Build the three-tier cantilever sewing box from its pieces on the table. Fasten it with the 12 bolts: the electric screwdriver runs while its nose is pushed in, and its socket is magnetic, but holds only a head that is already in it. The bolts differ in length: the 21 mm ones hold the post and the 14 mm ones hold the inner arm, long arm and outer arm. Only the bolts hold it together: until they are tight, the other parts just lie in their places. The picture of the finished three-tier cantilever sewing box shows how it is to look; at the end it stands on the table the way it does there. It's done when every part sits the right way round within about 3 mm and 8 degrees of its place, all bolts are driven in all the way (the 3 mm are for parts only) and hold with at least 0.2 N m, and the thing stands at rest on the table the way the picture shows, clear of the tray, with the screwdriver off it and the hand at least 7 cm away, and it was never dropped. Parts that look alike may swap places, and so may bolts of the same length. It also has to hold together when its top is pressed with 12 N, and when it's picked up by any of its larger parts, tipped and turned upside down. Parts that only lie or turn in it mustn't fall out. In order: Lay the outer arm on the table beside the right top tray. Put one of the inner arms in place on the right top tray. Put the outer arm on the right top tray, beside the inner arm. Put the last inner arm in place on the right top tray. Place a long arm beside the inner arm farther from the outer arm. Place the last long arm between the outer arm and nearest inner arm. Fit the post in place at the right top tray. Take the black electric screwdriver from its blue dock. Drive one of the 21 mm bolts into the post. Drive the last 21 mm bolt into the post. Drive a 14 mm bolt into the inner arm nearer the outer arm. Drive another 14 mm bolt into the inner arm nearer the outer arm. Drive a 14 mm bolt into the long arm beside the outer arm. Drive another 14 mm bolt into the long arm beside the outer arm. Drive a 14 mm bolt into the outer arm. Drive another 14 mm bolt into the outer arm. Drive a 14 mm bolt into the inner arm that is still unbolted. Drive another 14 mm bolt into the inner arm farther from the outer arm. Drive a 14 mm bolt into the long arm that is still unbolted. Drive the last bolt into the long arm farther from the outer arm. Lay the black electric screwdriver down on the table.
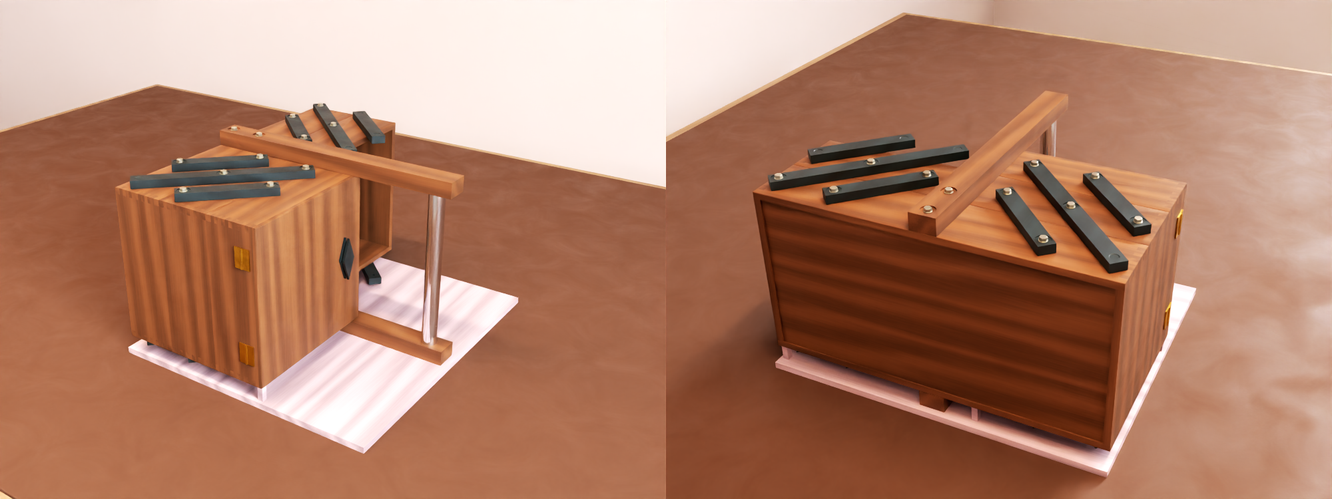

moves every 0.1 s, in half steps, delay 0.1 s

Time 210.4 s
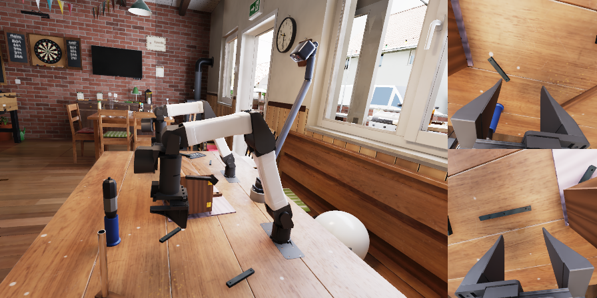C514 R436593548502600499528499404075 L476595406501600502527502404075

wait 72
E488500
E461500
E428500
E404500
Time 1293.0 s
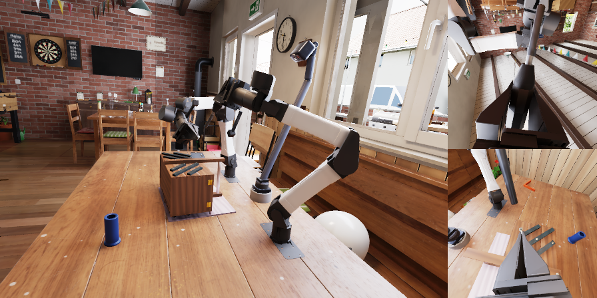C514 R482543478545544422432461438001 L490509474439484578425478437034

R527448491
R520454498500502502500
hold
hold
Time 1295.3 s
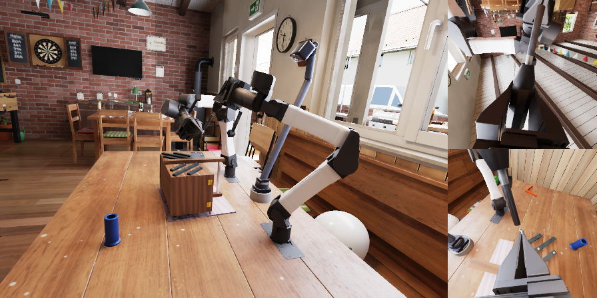C514 R484538476546543423431462438001 L490509474439484578425478437034

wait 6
R510480505498500502500 L511436491507498529500
R506482503494496497500 L501440490508496523500
R506482503492496495500 L495444489508494521500
R508482503 L491446489
R512476503491494493500 L489452491506494519500
R514472503488494495500 L491458491506494517500
R516468506488492495500 L493460491507496515500
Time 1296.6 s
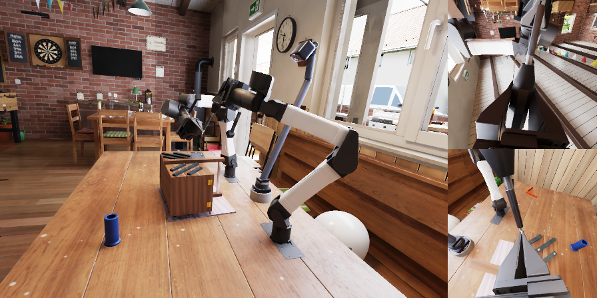C514 R484538476547542422431462438001 L488510474438485577426479436034

R518466506486492495500 L495464491505496515500
R517464508 L495466491
L495466491
R517464508
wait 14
R516466506491496493500 L497466494
R514466503493498489500 L499468494505496513500
R518464502493496491500 L498470496
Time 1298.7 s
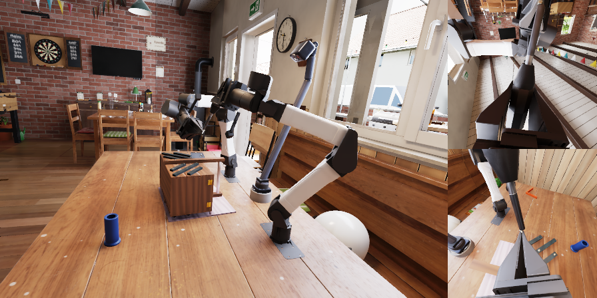C514 R485537476547541422431463438001 L488510474438486577426479436034

R524462502488494495500 L496474496503496510500
R522460504488494495500 L496480498
R518456506489496491500 L492484495503496508500
R517454508 L492486495501496506500
R517452508487496491500 L490490495
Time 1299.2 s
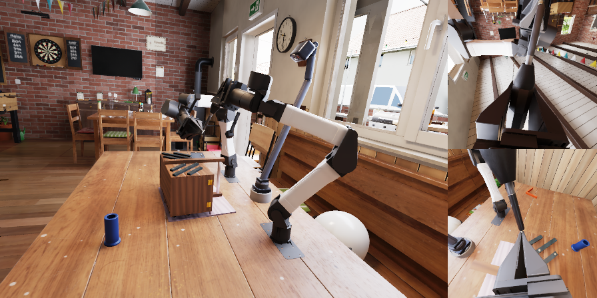C514 R484537476548541422430464438001 L488510474438486577426479437034

R519452510484494496500
R519454512480492500500
R519454512480490504500
hold
R517454512480492502500
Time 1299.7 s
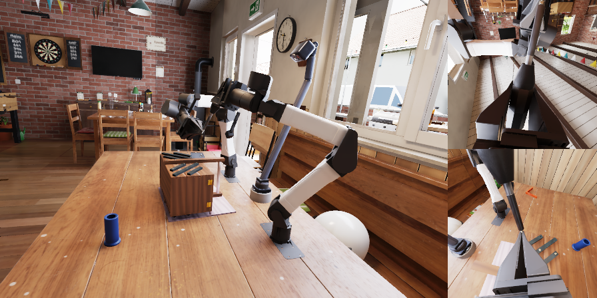C514 R484537476547541422430465438001 L488510474438486577426479436034

R515452510482494496500
R513452509
hold
R515454510482492500500
R517454512480490504500
R517454512477490506500
hold
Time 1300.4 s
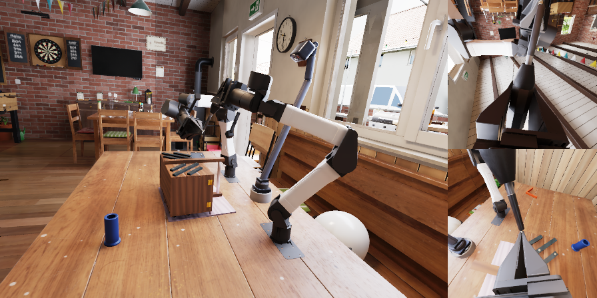C514 R484537476547541422430463439001 L488510474438486577426479436034

R515454512480492502500
R513452509482494496500
R517452508484494494500
R522452504485494492500
R526452505484492494500
R526454505482490498500
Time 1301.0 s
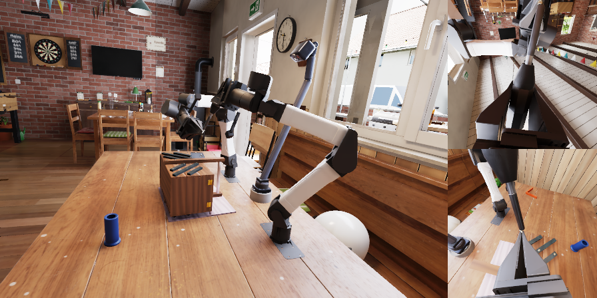C514 R484537476547541422431463438001 L488511474438486577426479436034

R525454507
hold
R525454507484490496500
R526454505485492492500
R520454506484492494500
R515456510482492498500
hold
hold
R515456510
hold
hold
R517454510482492498500
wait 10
R513460507486494497500 L494484495
R508470503492500495500 L498474496503496510500
R512472501493498493500 L498472496505496513500
R522462502489492493500 L498474496503496512500
R524460502486492495500 L496478496503496510500
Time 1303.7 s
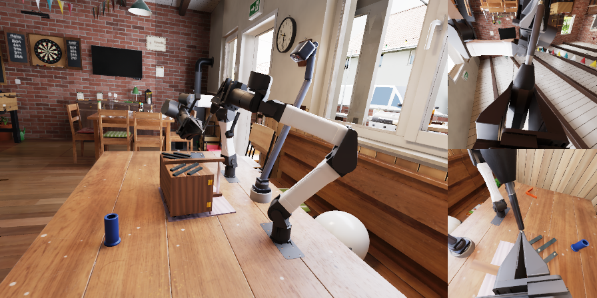C514 R484537476547541422430464438001 L488510474438486577426479437034

R514464503490496495500 L494480495
R510464505490498495500 L492484495501496508500
R510462505 L490486495501496506500
R513458507486496495500 L490488495
R517452510480492498500
R521448512476490500500
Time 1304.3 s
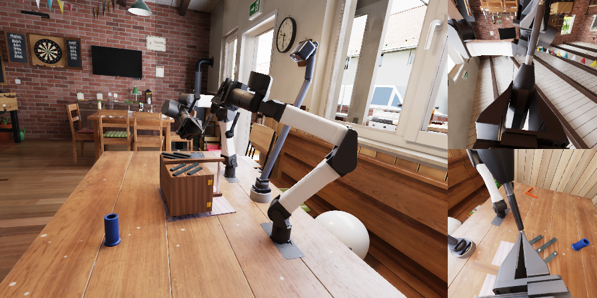C514 R484537476547541422429464439001 L488510474438486577426479436034

R521448512476488500500 L492488495501496506500
R519452512478490500500
R513458507484494500500
R511460507488496499500
R509460507488498499500
R511458509484496498500
R517452512478492500500
R519448514476488502500
R519448514474488503500
R517452514478490504500
R511458511484494500500
R511460507488498499500
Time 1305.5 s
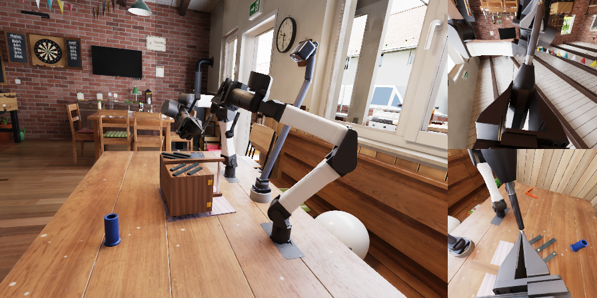C514 R484537476547541422430463438001 L488510474438486577426479436034

R516460506490496497500
R522458504486494495500
R527450507482490496500
R529448509480488496500
R529448509478488496500
R527452507482490494500
R524458504488494495500
R518462504490496495500
R513462507488496499500
R511462509486496501500
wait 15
R515460508 L490490495502496504500
R525446511480490498500 L486508497498494498500
R537428512474486495500 L480530496497494490500
R547410517469482493500 L472552497494492483500
R558394520463478492500 L466574497490492475500
R566382525457474490500 L464590496489492469500
R571374529453470489500 L466600495487490467500
R573372529 L468600495487490465500
L468600495
hold
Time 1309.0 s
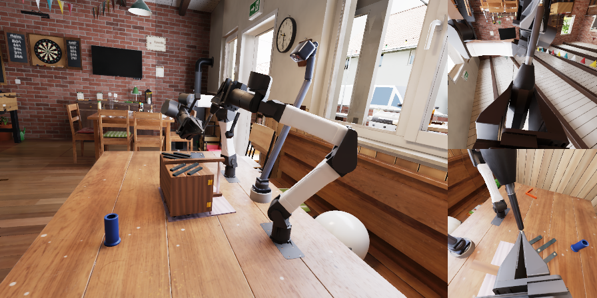C514 R484536476548540422430463439001 L487512475438488577425479437034

R567378531 L469592493489490469500
R548410523469480493500 L479552492494492483500
R526446517482490498500 L493502489500494500500
R511472511492496501500 L503468488505496513500
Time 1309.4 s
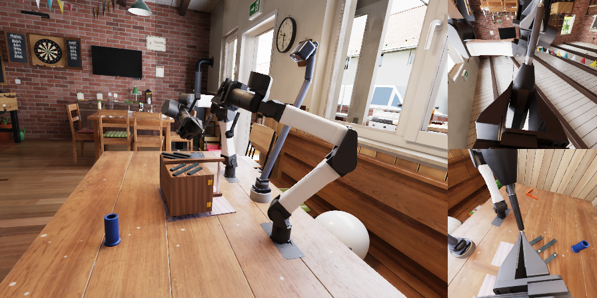C514 R485536476548540422431463438001 L487511475438487577425479437034

R499492506500502504500 L513444489508498521500
R494502503503504506500 L511438489508496525500
R490508501505506507500 L509434489508496525500
R492510501507506509500 L509434487507496527500
R492510499
hold
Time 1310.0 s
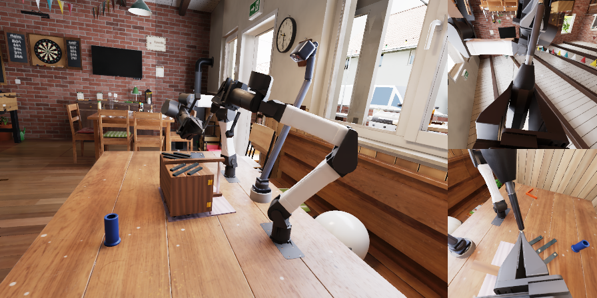C514 R484537476547542422430464438000 L488510474438485577426479436034

hold
R496502500
hold
hold
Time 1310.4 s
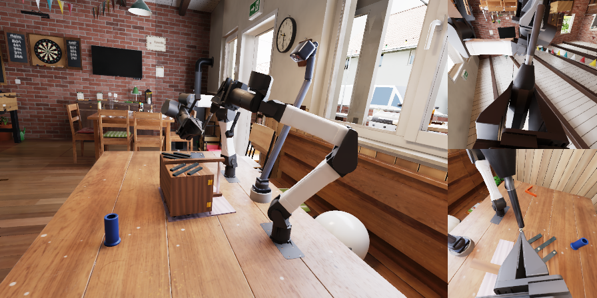C514 R484538476546543422430463438001 L488510474438485577426479436034

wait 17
R498498500
R504490500498500500500 L515434493
R510480501492496495500 L518432498509500527500
R512476503491494493500 L520430500509502527500
R512474503 L520432500
R514472503489494493500 L516440500508500523500
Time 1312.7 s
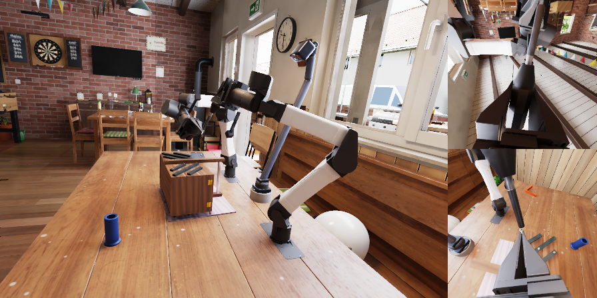C514 R484538476547542422430463438001 L488510474438485577426479436034

R516470504488494495500 L512448499506500521500
R518468504488494495500 L508456499506498517500
R518466506488494495500 L504462496505498515500
R518466506 L504464496
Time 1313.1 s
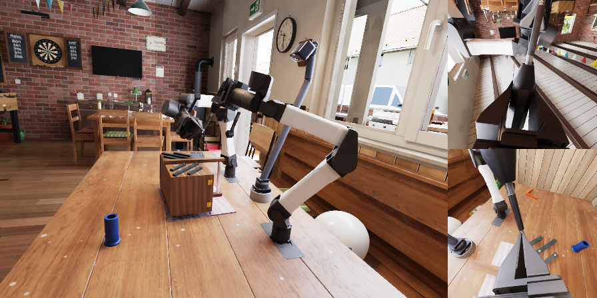C514 R485536476548540422430463438001 L489510475439485577425479437034

hold
hold
hold
hold
R518468506488494497500
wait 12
R520464504489492493500 L502464496
R524462502489492491500 L501466494505496513500
R528460503487490493500 L499470494
R530458503484488494500 L496474496503496510500
R526460505486492495500 L496478496
R518464506490496495500 L494482495503496508500
R516462506490498495500 L494486495501496506500
R516460506 L492488495
R519454508484494496500 L492490495
R523450512478488500500
R525448515476486502500
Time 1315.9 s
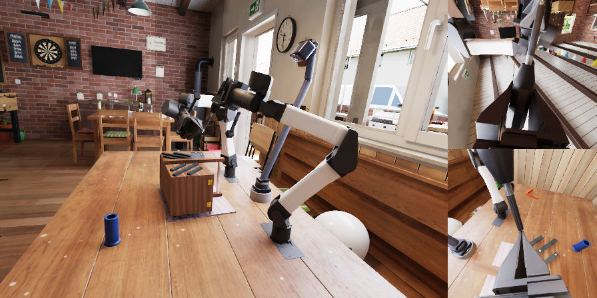C514 R485536476548540422430465438001 L489510474438485577426479437034

hold
R519454512480490500500
R513460509486496499500
R511460507488498497500
